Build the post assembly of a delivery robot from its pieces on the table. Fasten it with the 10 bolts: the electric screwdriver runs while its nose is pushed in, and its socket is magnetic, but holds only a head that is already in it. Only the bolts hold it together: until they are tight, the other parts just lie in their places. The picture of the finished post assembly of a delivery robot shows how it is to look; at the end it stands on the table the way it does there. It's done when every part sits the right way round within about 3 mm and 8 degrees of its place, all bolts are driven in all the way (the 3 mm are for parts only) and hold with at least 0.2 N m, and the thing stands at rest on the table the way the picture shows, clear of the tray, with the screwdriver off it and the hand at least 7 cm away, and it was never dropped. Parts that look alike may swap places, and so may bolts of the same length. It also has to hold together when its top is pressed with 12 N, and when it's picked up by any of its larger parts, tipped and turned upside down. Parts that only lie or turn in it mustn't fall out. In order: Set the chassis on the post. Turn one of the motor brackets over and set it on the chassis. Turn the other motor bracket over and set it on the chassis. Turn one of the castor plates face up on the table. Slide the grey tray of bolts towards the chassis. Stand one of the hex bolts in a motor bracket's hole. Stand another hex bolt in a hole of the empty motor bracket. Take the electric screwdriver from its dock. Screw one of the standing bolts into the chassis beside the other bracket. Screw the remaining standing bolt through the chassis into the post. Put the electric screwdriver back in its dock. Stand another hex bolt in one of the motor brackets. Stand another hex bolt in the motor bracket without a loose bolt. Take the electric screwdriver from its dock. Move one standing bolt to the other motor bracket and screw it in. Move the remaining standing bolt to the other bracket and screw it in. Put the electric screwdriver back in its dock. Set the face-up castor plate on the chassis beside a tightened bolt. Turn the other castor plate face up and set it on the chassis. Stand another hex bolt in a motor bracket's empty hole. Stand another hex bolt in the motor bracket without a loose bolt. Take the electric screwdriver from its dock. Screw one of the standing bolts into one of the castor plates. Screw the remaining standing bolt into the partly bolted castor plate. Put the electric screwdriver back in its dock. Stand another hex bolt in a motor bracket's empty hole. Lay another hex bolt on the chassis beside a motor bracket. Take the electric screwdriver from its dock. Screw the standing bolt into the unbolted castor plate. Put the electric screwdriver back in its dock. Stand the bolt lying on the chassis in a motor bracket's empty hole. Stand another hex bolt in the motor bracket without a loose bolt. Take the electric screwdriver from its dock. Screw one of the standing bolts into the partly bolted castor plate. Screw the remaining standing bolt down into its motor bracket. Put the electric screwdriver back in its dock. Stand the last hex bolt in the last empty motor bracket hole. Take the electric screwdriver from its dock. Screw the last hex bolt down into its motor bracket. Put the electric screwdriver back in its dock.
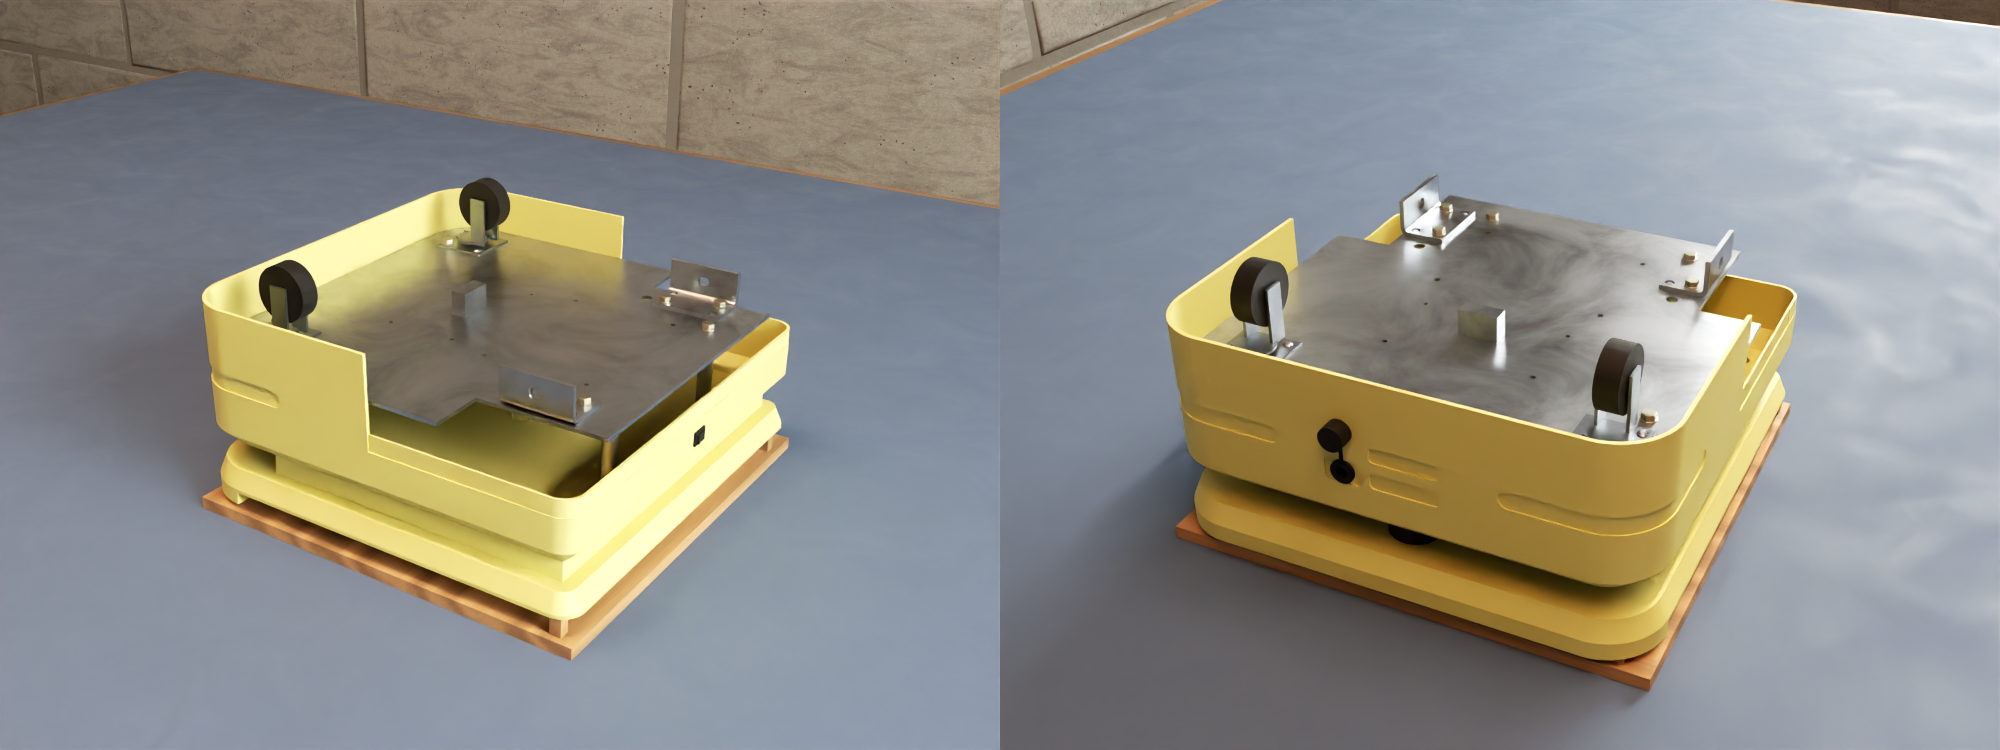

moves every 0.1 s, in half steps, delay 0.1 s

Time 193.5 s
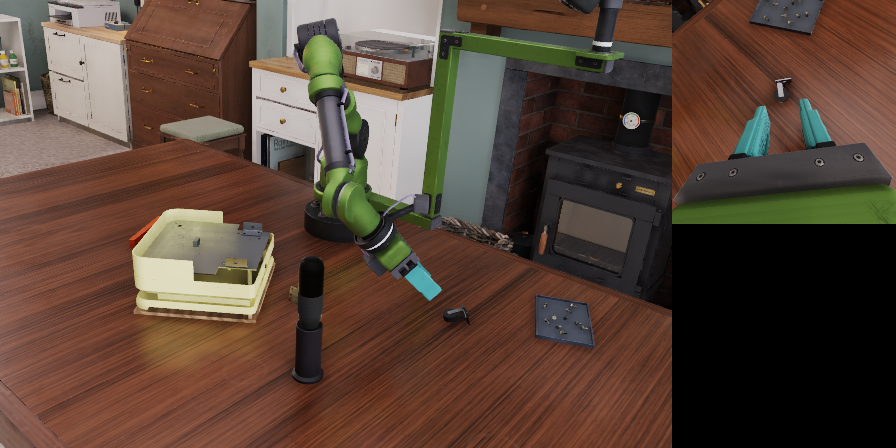C524 R547635492568572515521500402040e496542541

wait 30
R504504501
R514518508
R527530513500502500500
R535540516
R539544515500502500500
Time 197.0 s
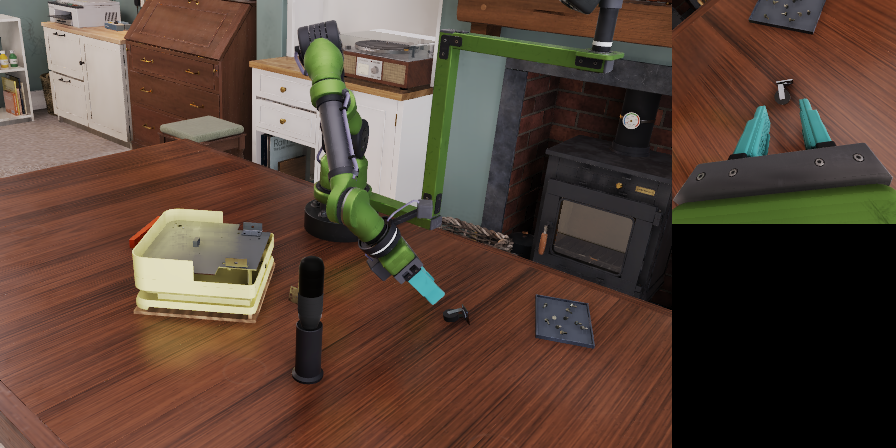C524 R550638493568572514521500402040e496543540

R540544513500502500500
R537540510500502500500
R529530507
R518520503
R508508501
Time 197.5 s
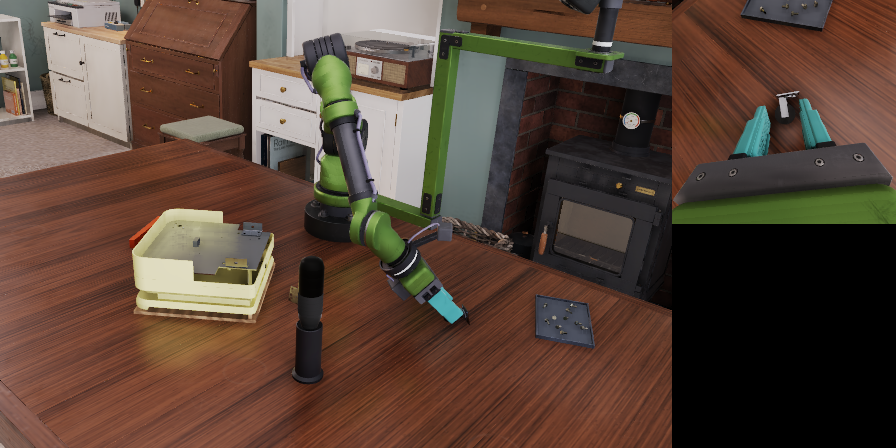C524 R560649497568572514519500402040e499549534

hold
R500500500
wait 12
R500500500500500500460
hold
hold
hold
